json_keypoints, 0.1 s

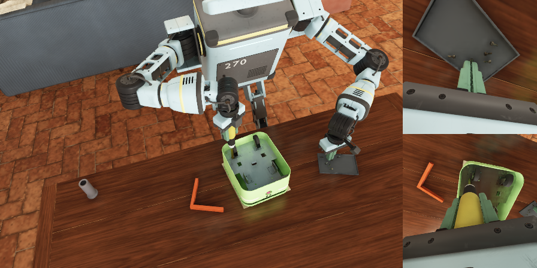R 420 -169 1011, -1 0 -100, -50 87 0, 36. L 485 227 775, 0 0 -100, 14 -99 0, 2. Base. Camera 1095 -323 1862, -64 5 -77, 23 97 -13
{"right": {"points": [421.2, -168.9, 1131.0, 433.9, -193.3, 1011.0, 406.1, -145.0, 1011.1]}, "left": {"points": [485.4, 226.2, 895.0, 487.0, 215.8, 775.0, 483.9, 237.3, 775.0]}, "base": [0.0, 0.0, 0.000]}

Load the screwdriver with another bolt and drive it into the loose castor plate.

{"right": {"points": [419.0, -168.7, 1130.0, 430.4, -188.4, 1010.0, 407.7, -148.9, 1010.0]}, "left": {"points": [485.4, 226.2, 894.0, 486.9, 216.7, 774.0, 484.0, 236.5, 774.1]}, "base": [0.0, -0.2, 0.000]}
